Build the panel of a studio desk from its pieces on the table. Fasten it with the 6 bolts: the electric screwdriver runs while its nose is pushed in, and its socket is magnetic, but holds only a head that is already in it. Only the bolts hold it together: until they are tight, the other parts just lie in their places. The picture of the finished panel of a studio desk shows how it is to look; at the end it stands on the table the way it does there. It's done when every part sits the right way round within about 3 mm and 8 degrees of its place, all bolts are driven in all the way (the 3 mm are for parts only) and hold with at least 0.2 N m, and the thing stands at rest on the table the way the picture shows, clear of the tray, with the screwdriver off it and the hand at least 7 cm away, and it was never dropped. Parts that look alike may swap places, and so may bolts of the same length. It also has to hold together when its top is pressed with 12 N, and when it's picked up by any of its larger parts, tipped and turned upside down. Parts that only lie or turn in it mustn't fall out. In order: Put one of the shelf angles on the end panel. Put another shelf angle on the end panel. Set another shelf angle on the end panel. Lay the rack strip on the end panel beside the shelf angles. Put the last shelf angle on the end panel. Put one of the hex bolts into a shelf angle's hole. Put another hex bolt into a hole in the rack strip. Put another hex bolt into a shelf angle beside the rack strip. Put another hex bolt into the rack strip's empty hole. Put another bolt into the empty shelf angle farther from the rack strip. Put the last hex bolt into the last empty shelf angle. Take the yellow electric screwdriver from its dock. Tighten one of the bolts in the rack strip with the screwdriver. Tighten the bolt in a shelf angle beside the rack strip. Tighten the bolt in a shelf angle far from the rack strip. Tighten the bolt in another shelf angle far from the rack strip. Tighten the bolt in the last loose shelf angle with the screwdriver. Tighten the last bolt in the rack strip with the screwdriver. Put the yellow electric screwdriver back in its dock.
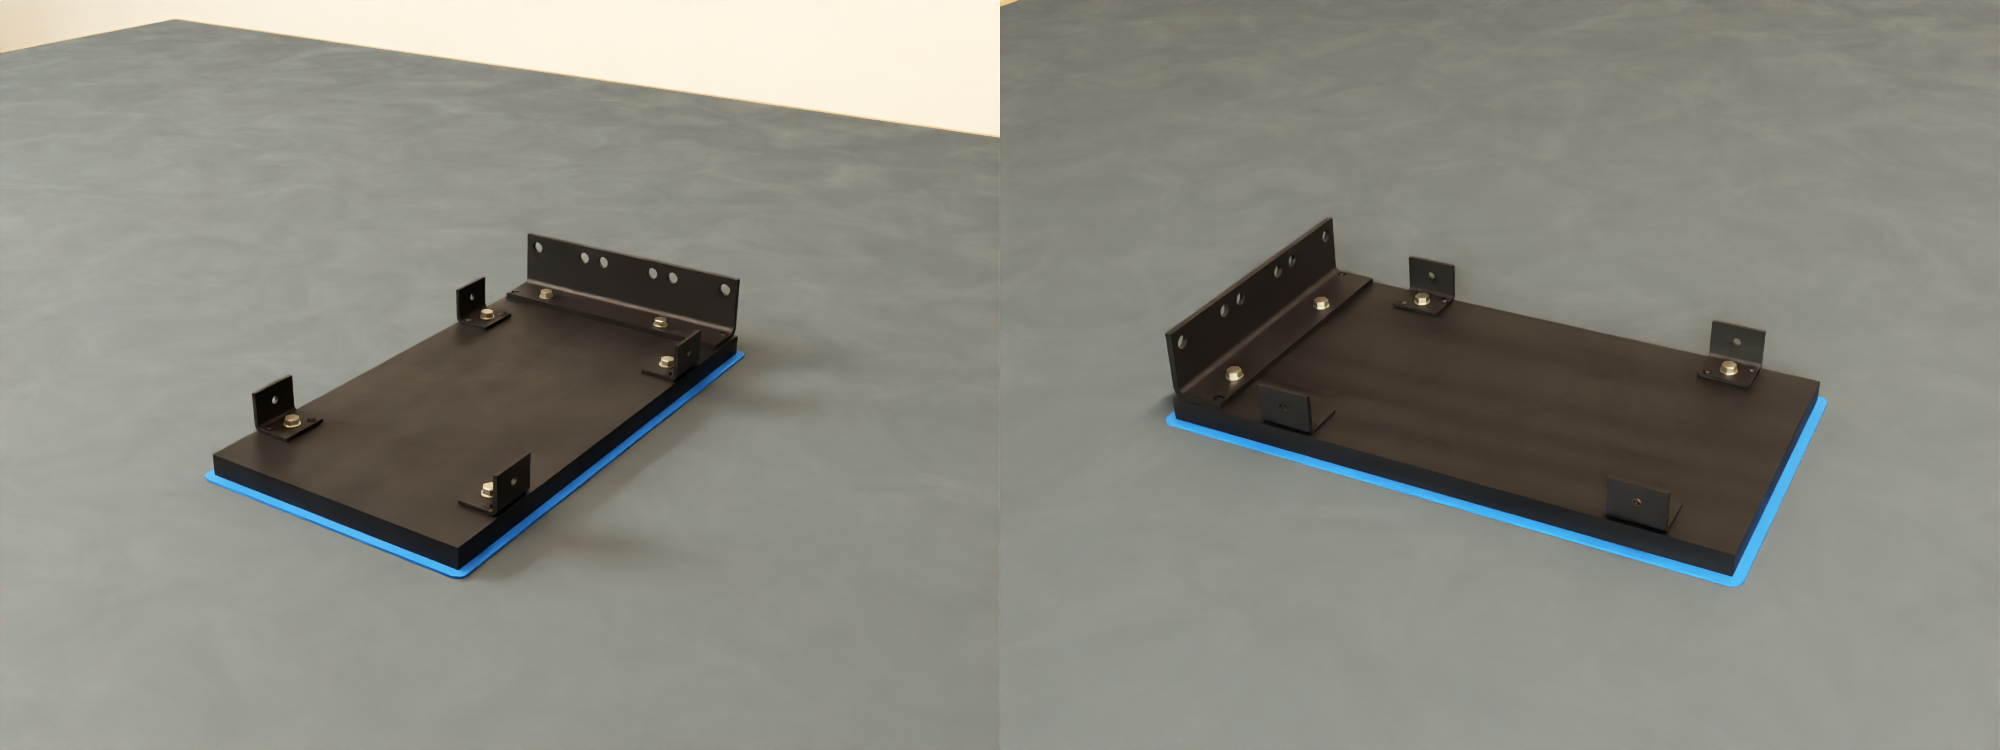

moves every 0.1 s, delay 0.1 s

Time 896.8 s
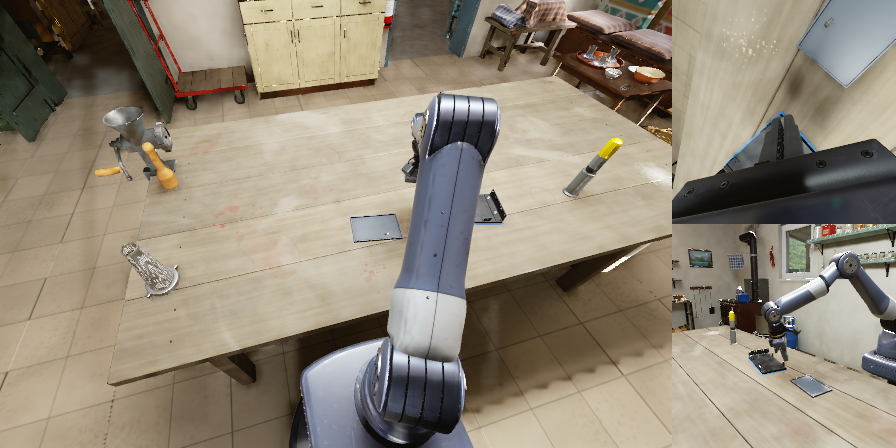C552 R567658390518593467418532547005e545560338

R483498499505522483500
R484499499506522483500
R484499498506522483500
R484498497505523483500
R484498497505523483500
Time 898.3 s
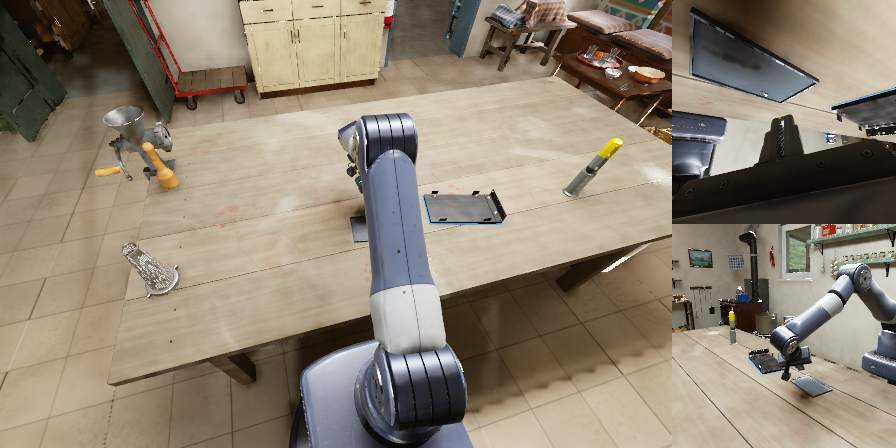C552 R540658387548568444560521577005e521573347

R485505496504515488500
R486510497503513490500
R488514498502511492500
R490518498502507495500
R491520498502504497500
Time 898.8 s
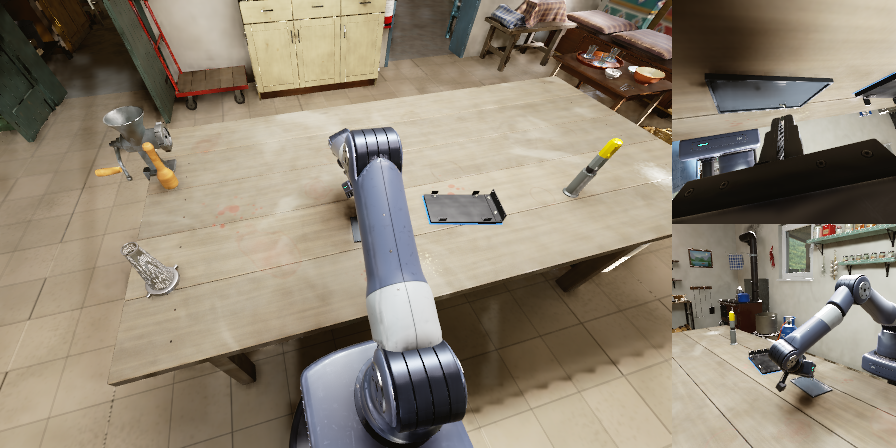C552 R532663385546562436580503560005e518582351

R495519499
R499515499500501500514
R501508499500501500510
R501502499
hold
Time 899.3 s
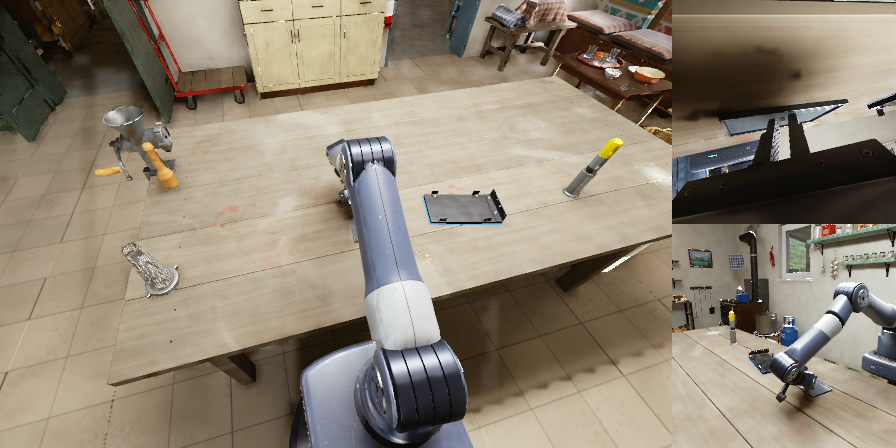C552 R530671385545561435582500557015e516588353

R501498499
R501494499
R500489499500500500516
R500486499
R501485500500500500531
R501485500
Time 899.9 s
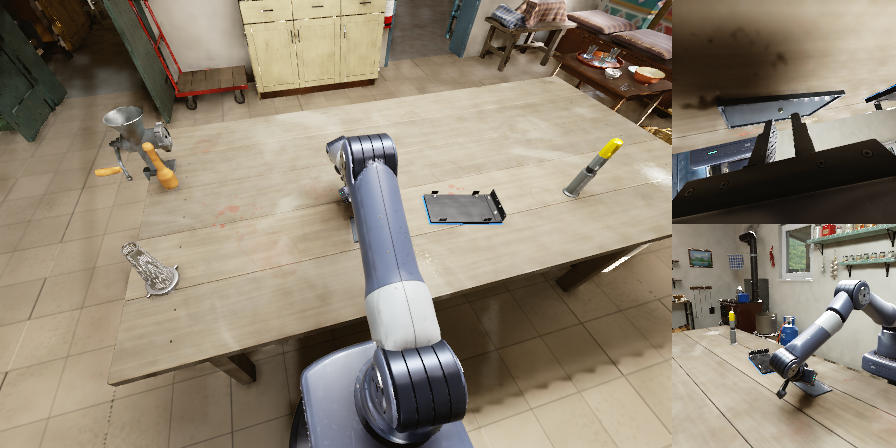C552 R530667385545561435582500558026e516585352

R500487499500500500525
R500491499
R501495499
R501497500
hold
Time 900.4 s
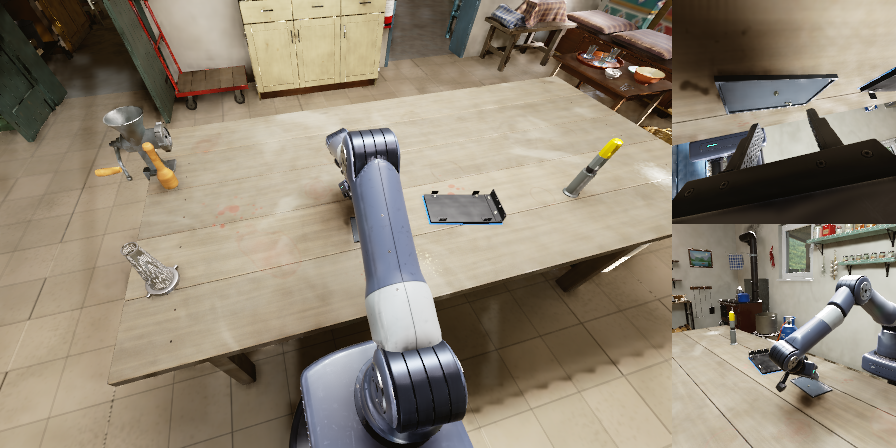C552 R530661385545561435582500558060e517582351

hold
hold
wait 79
R500499499500500500463
R501504498
R501510497500500500466
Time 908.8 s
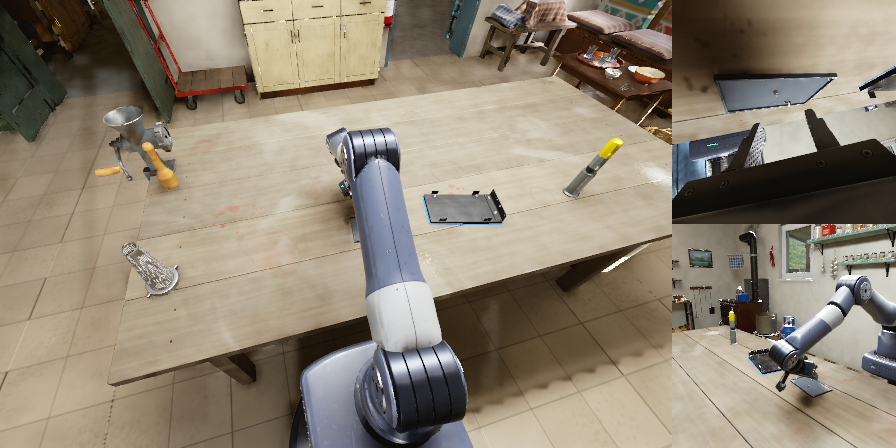C552 R530661385545561435582500558051e517582351

R501514498
R500515499
R500511499
hold
hold
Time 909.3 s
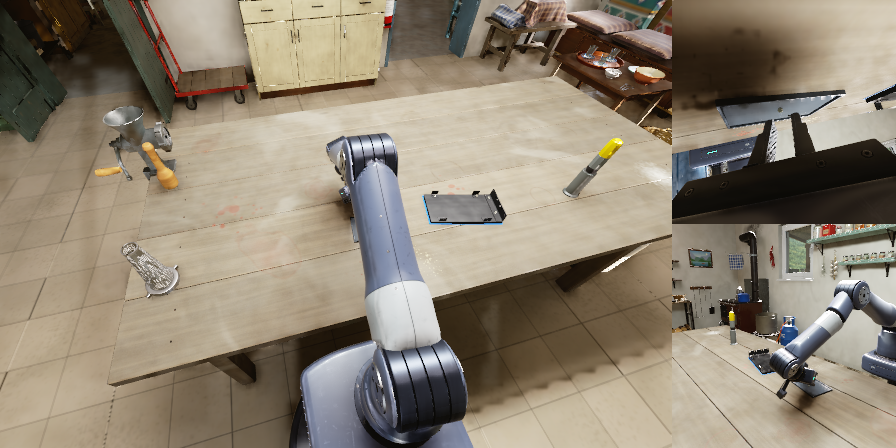C552 R530668384545561435582500558022e516586352

hold
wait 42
R500501499500500500492
R500503499
R500505500
R500505500
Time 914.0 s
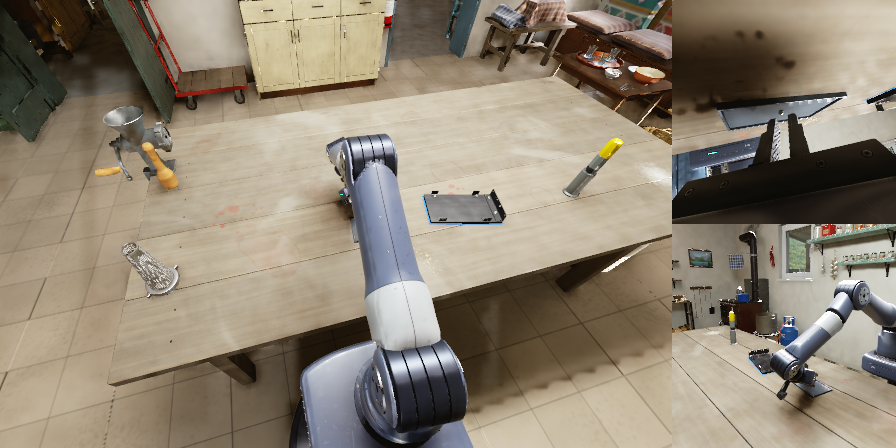C552 R530669384545561435582500558014e516586353

R500504499
R501502500
R501501500
hold
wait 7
R500500499501500500486
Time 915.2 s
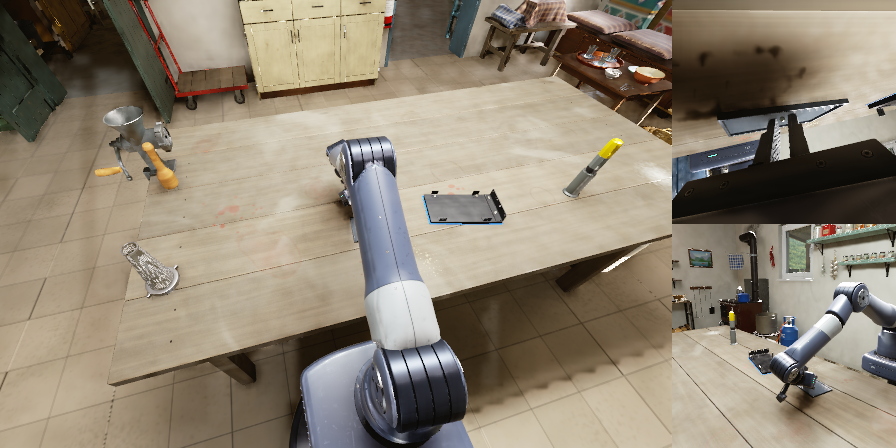C552 R530671385545561435582500558014e516588353

hold
hold
R501500500
hold
hold
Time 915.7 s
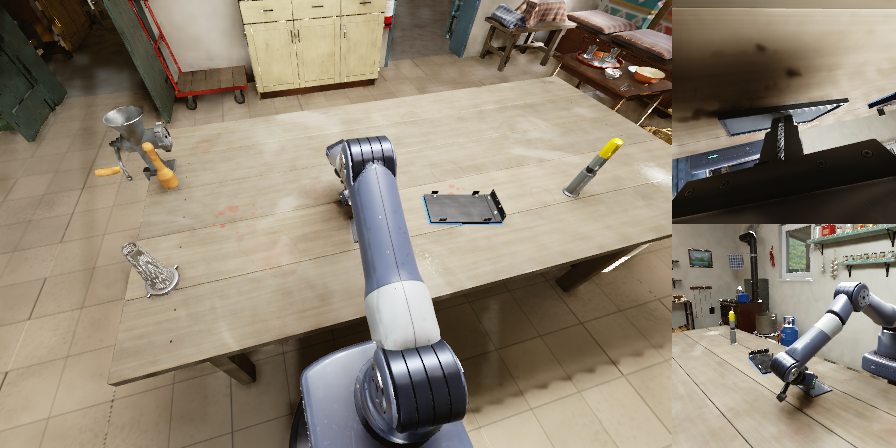C552 R530671385546562436582500558005e516588353

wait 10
R501499499
R501492499
R502484498500499501500
R506479499499496503500
R510478501498493505500
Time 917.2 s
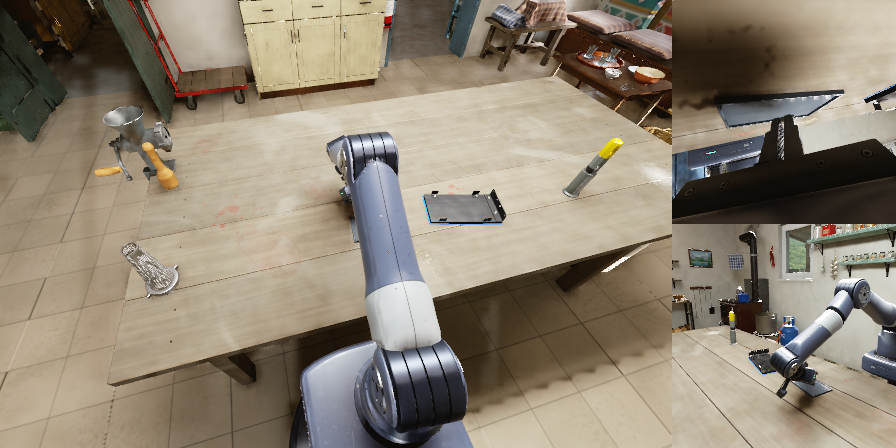C552 R531668385546562436581500558005e516585352

R512480502497490508500
R514483501497487510500
R516487501496484512500
R517491500495482514500
R519495501495480516500
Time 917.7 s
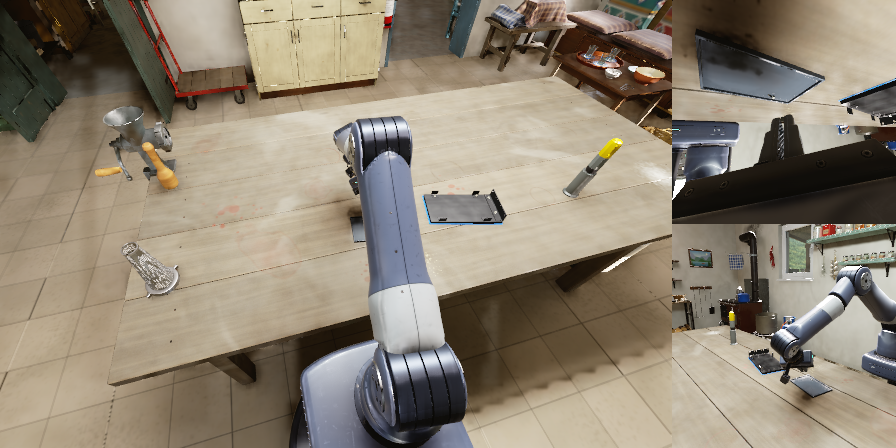C552 R538658386548567443563519575005e520575348

R520496501495477518500
R519497502495477518500
R519498503494477518500
R518500503494477518500
R517501503495477518500
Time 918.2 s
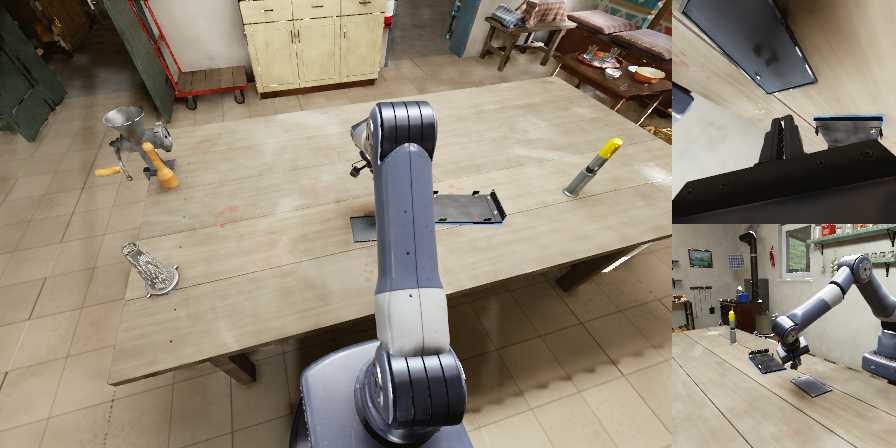C552 R549656387545577455517542589005e526565343

R517500503495477518500
R516500503495477517500
R516500502495478517500
R517500501494478518500
R517499501495478517500
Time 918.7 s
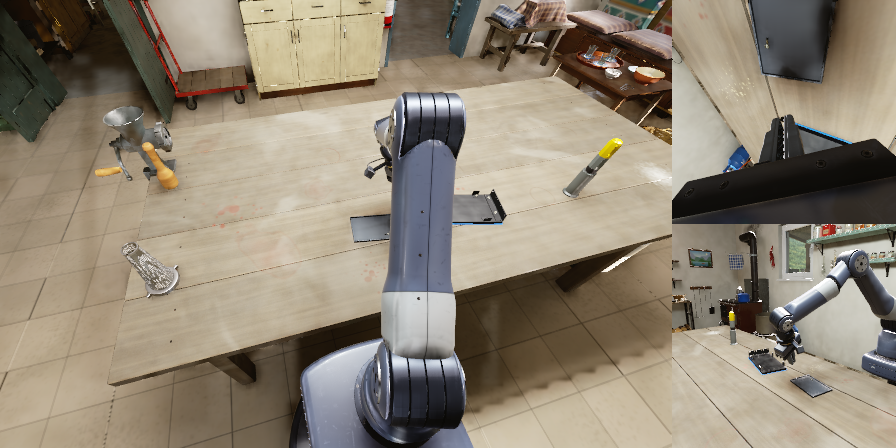C552 R558657389535587464463547580005e534560339

R517499501495478517500
R517500500494478517500
R517502501495478517500
R516501501495478517500
R516500501495478517500
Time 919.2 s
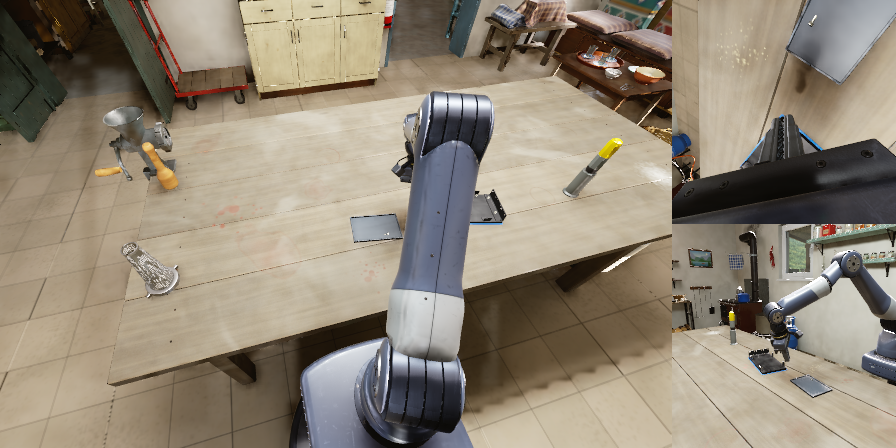C552 R567658390519592467421535551005e542559338

R516500500495479516500
R516501500495480515500
R515501499495482514500
R514502498496485512500
R515504499497487509500
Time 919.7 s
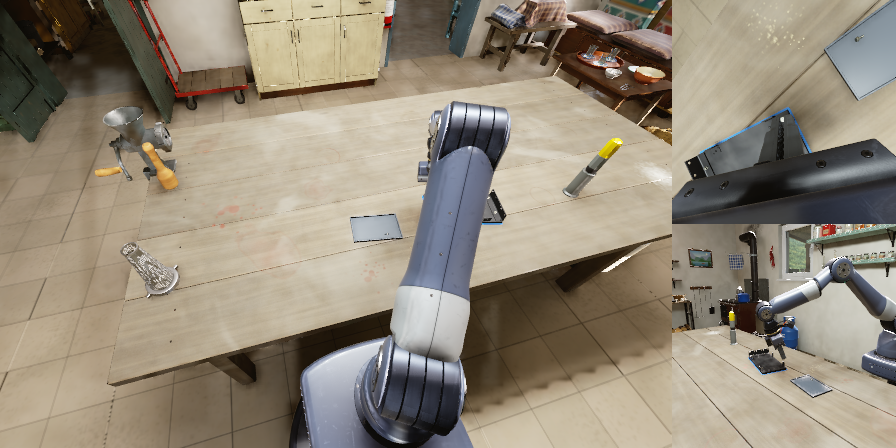C552 R574658391506593463403514518005e551564340

R516506500498489508500
R516512500498492506500
R515518500499495504500
R509519499
R502516498500499500500
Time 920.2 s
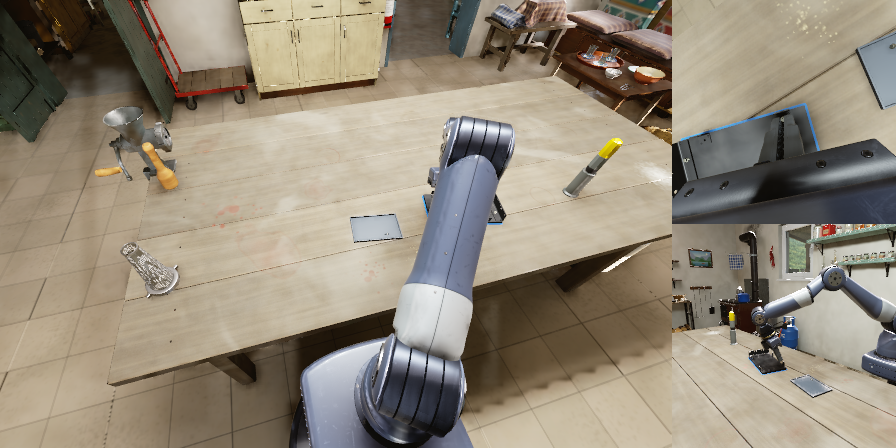C552 R583665391500591459400500500005e557572343

R499509499
hold
hold
R500499499
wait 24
R499500499
R499501499
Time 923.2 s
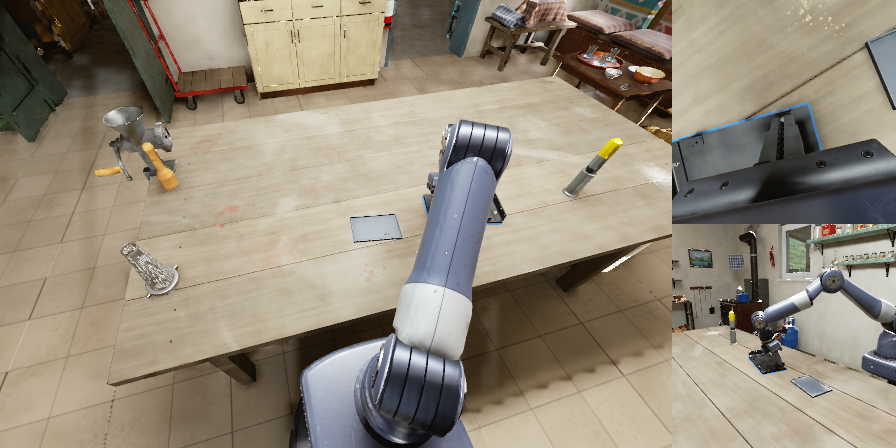C552 R583668391501591459400500499005e558575344

hold
R500499500
R500499500
R499500499
hold
